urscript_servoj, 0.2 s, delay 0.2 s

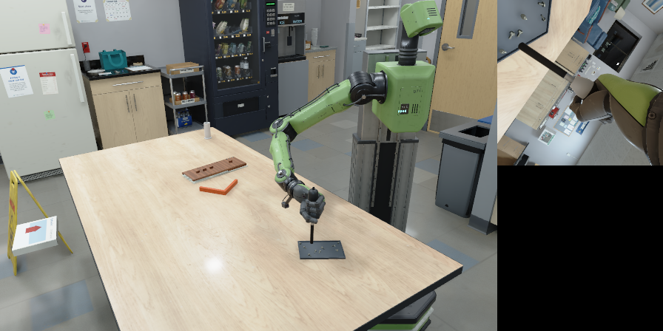R joints -19 59 96 23 -36, 522 -402 168, 97 -22 -5, 22 98 -3, 0, tips 35 64 103, 20 38 68, 5 36 68, -9 33 62. Torso joints 681. Base. Camera 1522 -523 778, -92 -5 -40, -4 100 -4
servoj([-0.3351, 1.0316, 1.6757, 0.3940, -0.6220])
rq_move(255)
set_thumb([0.035, 0.064, 0.103])
set_index([0.020, 0.038, 0.068])
set_middle([0.005, 0.036, 0.068])
set_ring([-0.009, 0.033, 0.062])
set_torso([0.681])
set_base([0.000, 0.000, 0.0000])

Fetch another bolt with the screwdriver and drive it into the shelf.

servoj([-0.3328, 0.9884, 1.6711, 0.3674, -0.6485])
set_thumb([0.034, 0.065, 0.102])
set_index([0.021, 0.045, 0.058])
set_middle([0.006, 0.046, 0.058])
set_ring([-0.011, 0.044, 0.054])
set_base([0.000, 0.000, 0.0005])
